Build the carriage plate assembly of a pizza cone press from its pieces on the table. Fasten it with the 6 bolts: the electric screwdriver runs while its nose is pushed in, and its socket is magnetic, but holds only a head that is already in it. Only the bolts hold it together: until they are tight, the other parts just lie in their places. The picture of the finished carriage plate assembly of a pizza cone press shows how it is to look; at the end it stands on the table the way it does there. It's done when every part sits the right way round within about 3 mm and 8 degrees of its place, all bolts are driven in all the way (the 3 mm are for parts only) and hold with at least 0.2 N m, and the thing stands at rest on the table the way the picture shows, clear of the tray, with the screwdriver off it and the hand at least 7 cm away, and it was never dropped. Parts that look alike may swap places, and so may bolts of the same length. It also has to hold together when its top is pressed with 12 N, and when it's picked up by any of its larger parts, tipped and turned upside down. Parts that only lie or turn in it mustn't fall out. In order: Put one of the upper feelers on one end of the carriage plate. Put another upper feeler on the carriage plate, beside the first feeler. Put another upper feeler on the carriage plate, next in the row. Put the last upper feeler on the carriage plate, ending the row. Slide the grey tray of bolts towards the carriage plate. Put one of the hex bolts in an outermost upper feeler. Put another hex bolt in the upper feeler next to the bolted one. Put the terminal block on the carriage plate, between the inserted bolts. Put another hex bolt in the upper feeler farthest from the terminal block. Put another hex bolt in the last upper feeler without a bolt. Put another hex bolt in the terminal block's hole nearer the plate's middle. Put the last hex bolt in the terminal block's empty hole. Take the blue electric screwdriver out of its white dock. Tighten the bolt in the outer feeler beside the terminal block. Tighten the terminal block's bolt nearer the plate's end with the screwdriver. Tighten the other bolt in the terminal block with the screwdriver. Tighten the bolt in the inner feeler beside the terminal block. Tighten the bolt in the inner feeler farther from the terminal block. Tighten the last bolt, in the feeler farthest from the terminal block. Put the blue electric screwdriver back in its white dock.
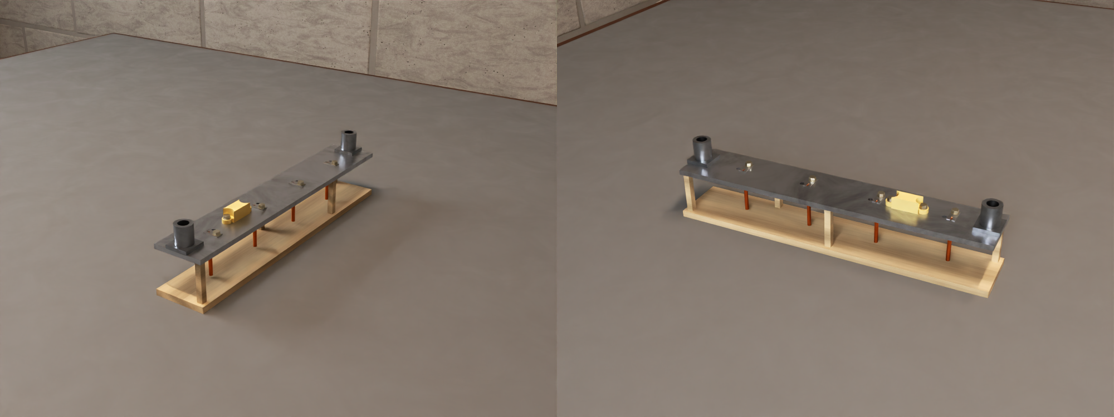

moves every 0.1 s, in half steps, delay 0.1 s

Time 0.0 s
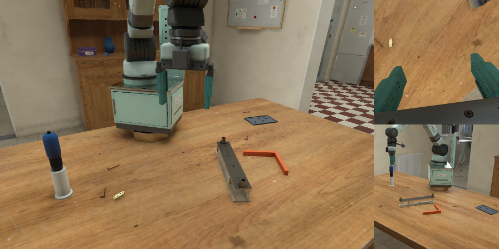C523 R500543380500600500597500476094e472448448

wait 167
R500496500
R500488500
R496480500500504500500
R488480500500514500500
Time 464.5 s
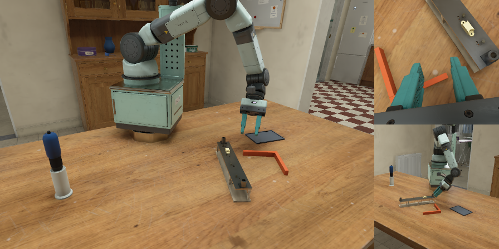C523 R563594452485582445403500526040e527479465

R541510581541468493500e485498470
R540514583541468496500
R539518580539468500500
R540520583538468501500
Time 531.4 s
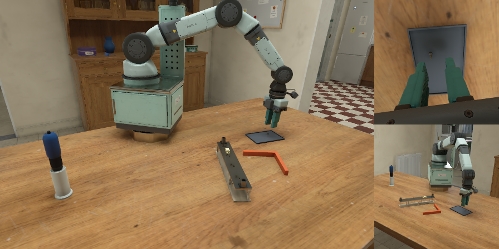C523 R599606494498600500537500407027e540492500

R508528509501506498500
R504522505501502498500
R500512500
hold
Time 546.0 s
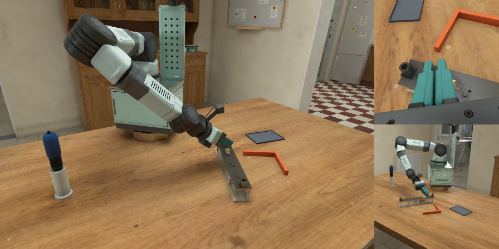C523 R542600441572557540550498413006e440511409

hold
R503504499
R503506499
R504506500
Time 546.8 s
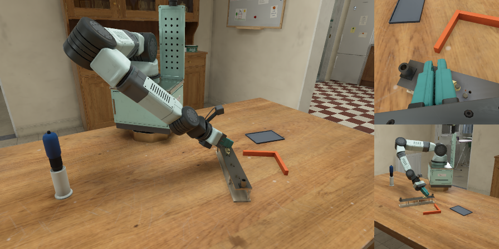C523 R542600441574552542550499413006e438515409

R496498500516498472500
R496498500516498472500
R495498497516500472500
R495500497516500472500e460584521
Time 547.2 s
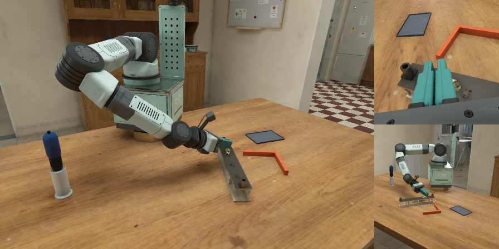C523 R541600440583531547550498413006e428532411

R497502498514500476500
hold
hold
hold
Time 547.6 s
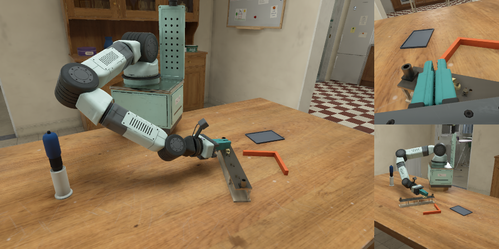C523 R540599440585519549550498413006e424541414

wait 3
R500502500500500500514
R500502500500500500504
hold
hold
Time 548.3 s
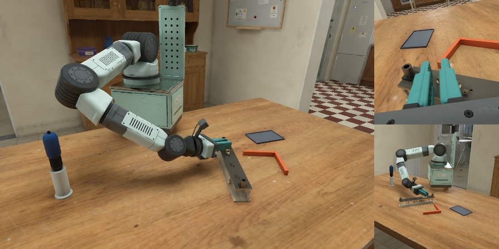C523 R540599440585518549550498413010e424541414

hold
hold
hold
hold
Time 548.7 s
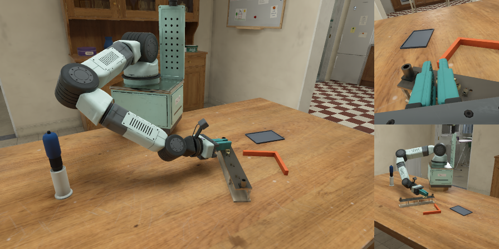C523 R540600440585518549550498413010e424541414

hold
hold
hold
hold
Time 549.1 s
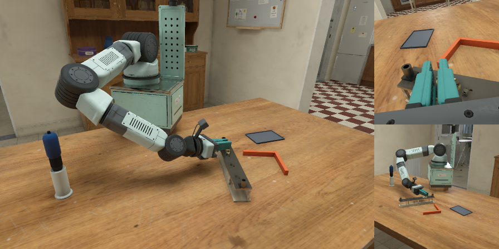C523 R540600440585518549550498413010e424541414

hold
hold
hold
hold
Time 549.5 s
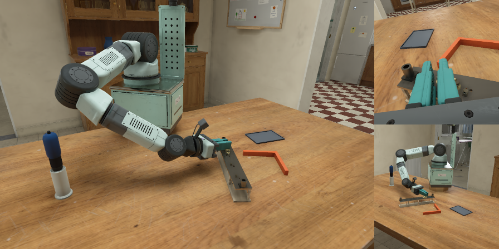C523 R540600440585518549550498413010e424541414

hold
hold
hold
hold
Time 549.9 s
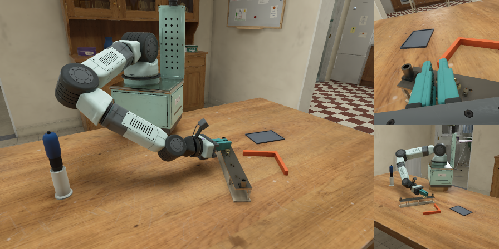C523 R540600440585518549550498413010e424541414

hold
hold
hold
hold
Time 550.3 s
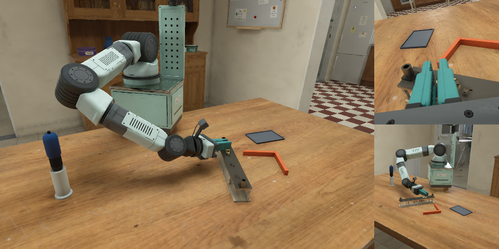C523 R540600440585518549550498413010e424541414

hold
hold
hold
hold
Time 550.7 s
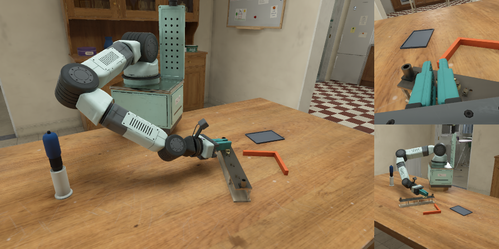C523 R540600440585518549550498413010e424541414

hold
hold
hold
hold
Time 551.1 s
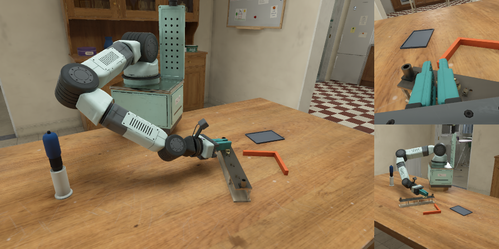C523 R540600440585518549550498413010e424541414

hold
hold
hold
hold
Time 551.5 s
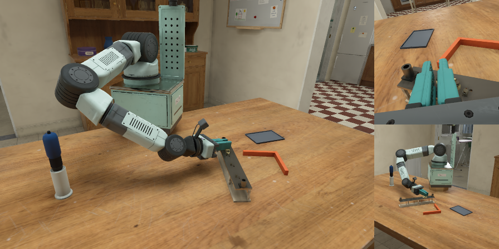C523 R540600440585518549550498413010e424541414

hold
hold
hold
hold
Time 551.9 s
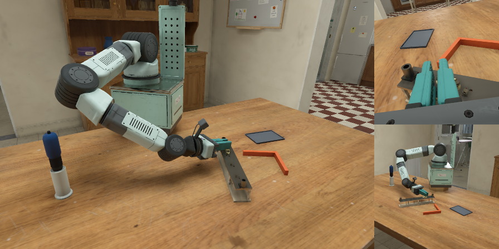C523 R540600440585518549550498413010e424541414

hold
hold
hold
hold
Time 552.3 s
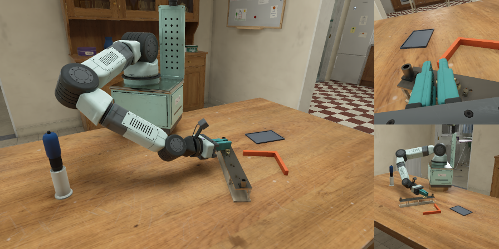C523 R540600440585518549550498413010e424541414

hold
hold
hold
hold
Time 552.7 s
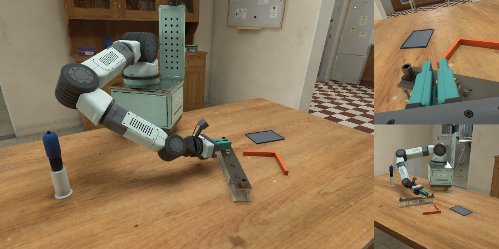C523 R540600440585518549550498413010e424541414

hold
hold
hold
hold
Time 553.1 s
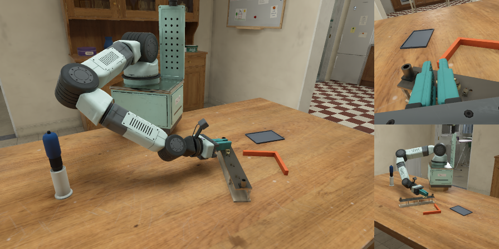C523 R540600440585518549550498413010e424541414

hold
hold
hold
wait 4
R498492499
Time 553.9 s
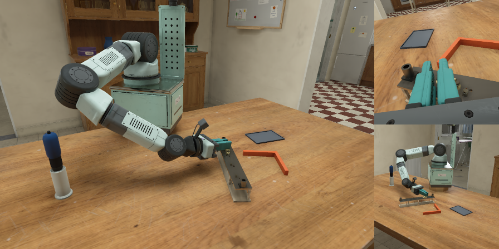C523 R540600440585518549550498413010e424541414

R498482499499500502540
R495466497498500503540
R488454493497500505540
R475444483495500509540
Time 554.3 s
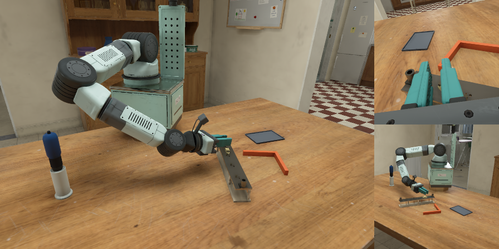C523 R539593439585521548550498413031e422534413

R461438475492500514540
R444438465489498519500
R432442459487498523500
R424450456486498524500
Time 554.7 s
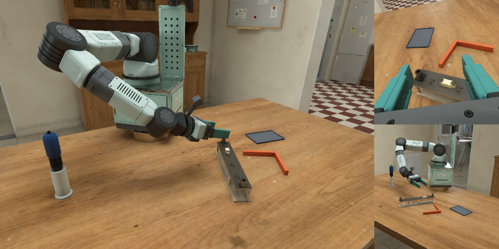C523 R528581433581535547551498414071e418508415

R418454453485498526500
R417460455484498528500
R417466455484498528500
R411468454484498528500
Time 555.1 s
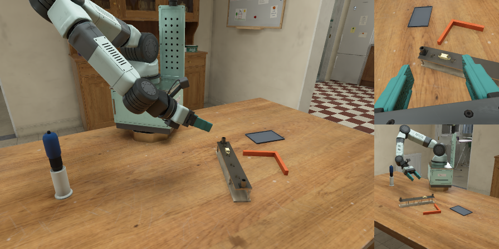C523 R510572423571556542552498414071e418480425

R411470454484498528500e510416552
R409474455484496528500
R405476457483496530500
R404478459484498528500
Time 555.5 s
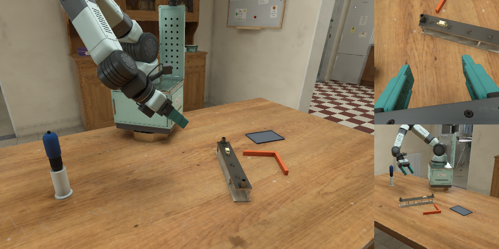C523 R490566413557574535553499415071e420464437

R404480459484498528500
R401484459482498527500
R402484462482498527500
R396486464481496529500
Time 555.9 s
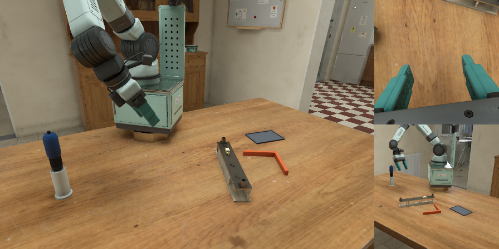C523 R469562405541588525554499416071e423454446

R398488465483496530500e506476529
R397488466484498528500
R396488468483498525500
R392490471482498527500
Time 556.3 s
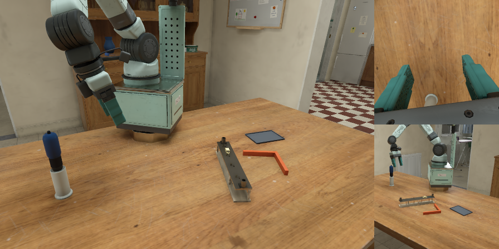C523 R447559398522596515556500417071e424449451

R397496475483498525500
R401498476485498522500
R405502478486498520500
R416504482488498516500
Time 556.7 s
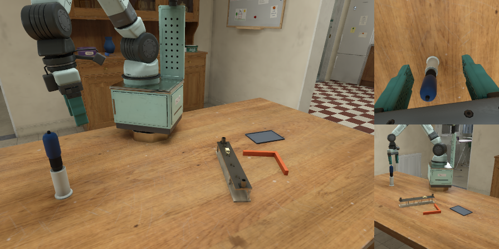C523 R426558393506600504557500418071e424448454

R427508486493498512500
R441512490496498507500
R456516493
R474518497499500502500e481512494
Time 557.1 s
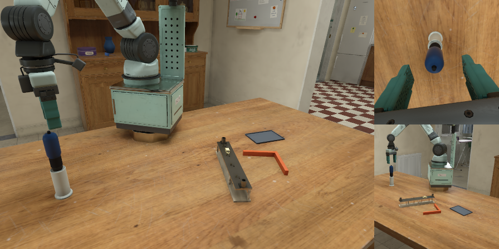C523 R413561391501600500558500419071e420450453

R489516499499500502500
R498510499
hold
hold
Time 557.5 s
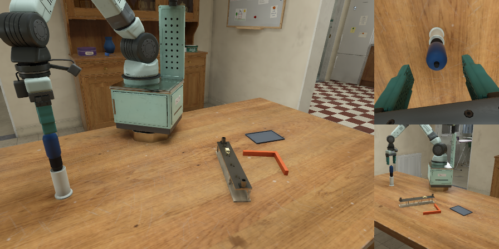C523 R411563391500600500558500419071e419451452

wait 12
R500500500500500500485
R500508500
R500518500
R500534500
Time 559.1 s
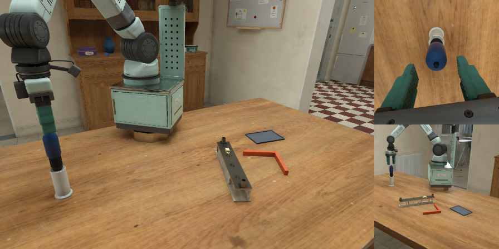C523 R411565391500600500558500419056e418452452

R498550499
R499562502
R499564502
R500556500
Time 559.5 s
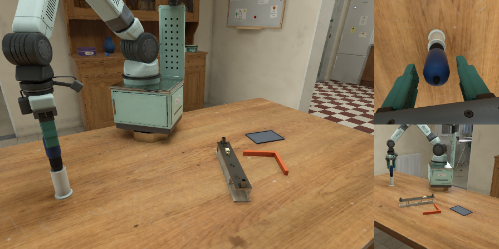C523 R411577391500600500558500419056e416458446

R500546500
R500534500
R500522500
R500512500
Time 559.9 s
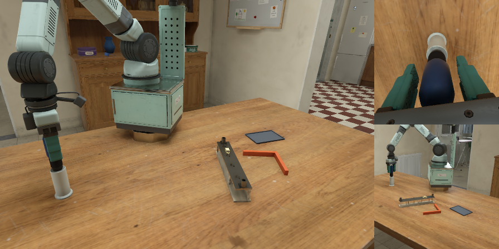C523 R411584391500600500558500419056e415462441

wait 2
R500498500500500500460
R500500500500500500460
R500500500500500500460
hold
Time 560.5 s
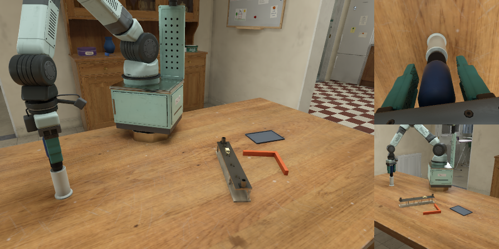C523 R411585391500600500558500419048e415462441

R500500500500500500460
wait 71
R500496500
R500488500
R500474500
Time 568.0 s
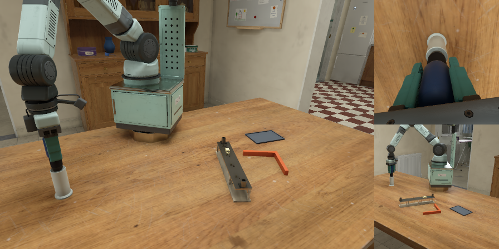C523 R411585391500600500558500419036e415462442

R498456499
R499442497e503472532
R501426498
R504416500500498500500
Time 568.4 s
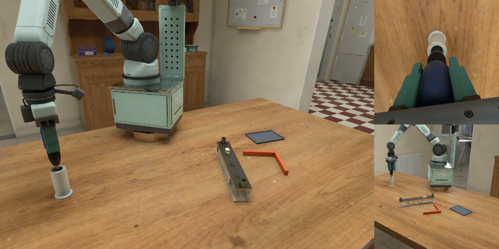C523 R411575391500600500558500419036e417456448

R511408501500494500500
R527420506500486500500
R553446512500472500500
R575472518500460500500
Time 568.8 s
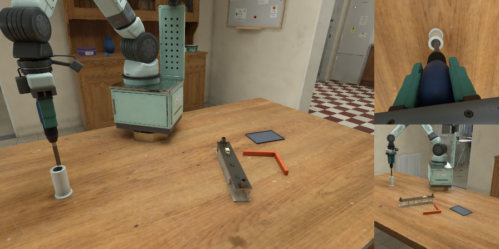C523 R415557391500600500564500423036e422447456

R586482519500454500500
R583488520500454500500
R584490523501454498500e519488511
R583492524501454498500
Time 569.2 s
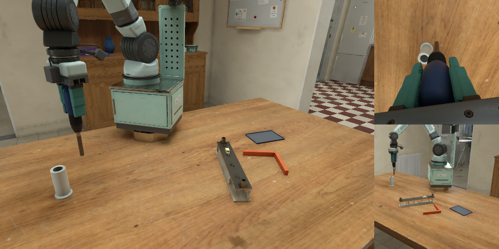C523 R433554396500600500586500449036e428443459

R582494526500454500500
R585496525500452500500
R584498527500452500500
R583498529500454500500
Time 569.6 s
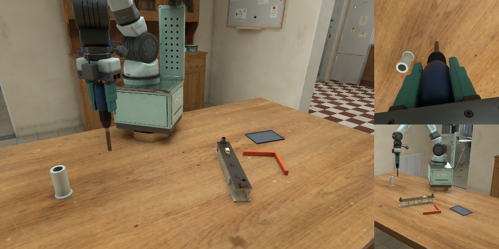C523 R451553401500600500598500481036e434441461

R584498530500454500500
R585498533500454500500
R581500532500456500500e515500495
R581500535500454500500
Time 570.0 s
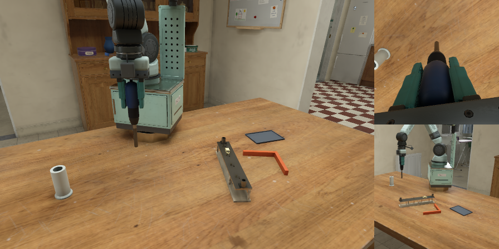C523 R468553408500600499599500515036e439440461

R579500536501454498500
R580502537501454498500
R582504538500454500500
R580504537500454500500
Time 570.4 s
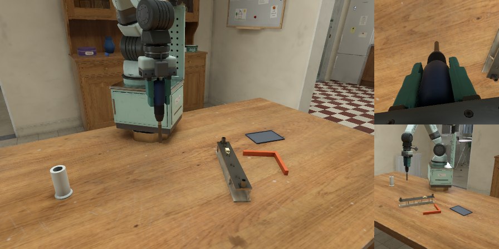C523 R488554416500600500586500551036e444441458

R578506538500454500500
R578508540500454500500
R577508542500454500500
R575508543500454500500
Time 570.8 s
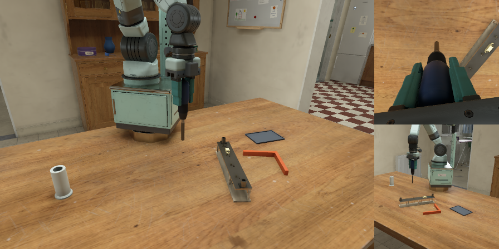C523 R502556423500600499567501574036e451443453

R576510544500452500500
R573510542500454500500
R573512542501454498500
R570516542501454498500e542530462
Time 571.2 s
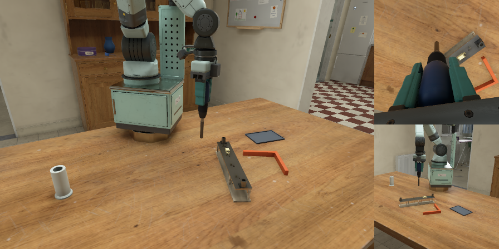C523 R518558432500600499538501593036e460447447

R564518541500458500500
R559520538500460500500
R552522534500466500500
R543522529500472500500
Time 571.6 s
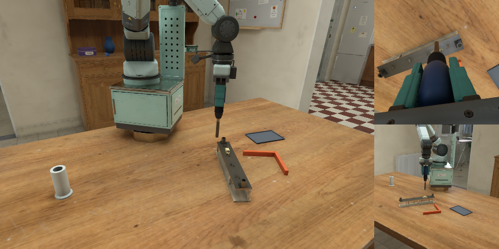C523 R532563441500600500507500600036e470453441

R529524521500480500500
R520526514500486500500
R510522506
R503514502501498498500
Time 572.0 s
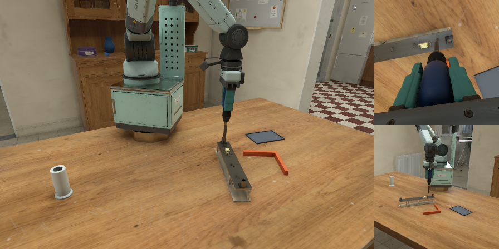C523 R538568445500600500494500600036e476457438

R500506500
R500500500500500500500
hold
R500498500
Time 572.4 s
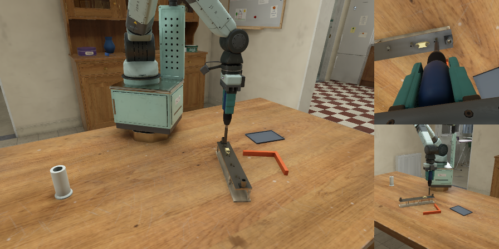C523 R538570445500600500493500600036e476458438

hold
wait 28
R497502501
R496506500
R496508500
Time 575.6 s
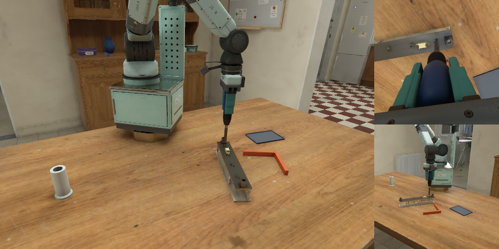C523 R537571445500600500494500600036e477458438

R496506500
R497504501
R498504499
R500504500
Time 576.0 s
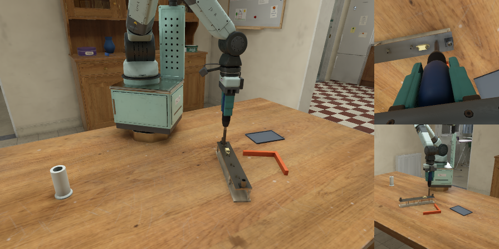C523 R537572445500600500493500600036e477458437

R500502500
R499502502
R497502501
hold
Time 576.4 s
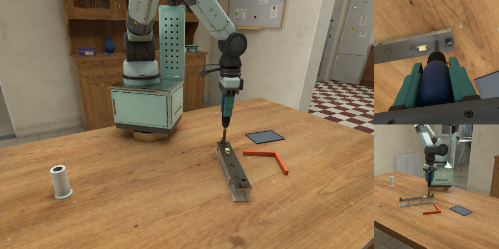C523 R537572445500600500493500600036e477458437

R497502498
hold
R496502500
hold
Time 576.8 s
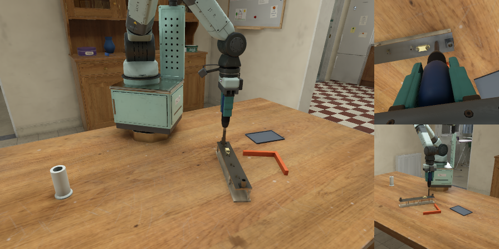C523 R536572445501600500493500600036e476458437

hold
R497502501
hold
R497502498
